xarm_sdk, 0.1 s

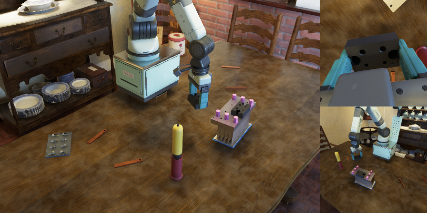R 397 -123 199, 0 0 -100, 90 -44 0, 77. Camera 1024 -1010 877, -57 61 -55, 73 68 0
arm.set_servo_cartesian([397.2, -123.2, 199.3, -179.8, 0.1, 63.7])
arm.set_gripper_position(696)

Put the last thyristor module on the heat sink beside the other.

arm.set_servo_cartesian([409.6, -102.0, 206.3, -179.8, 0.1, 54.2])
arm.set_gripper_position(605)
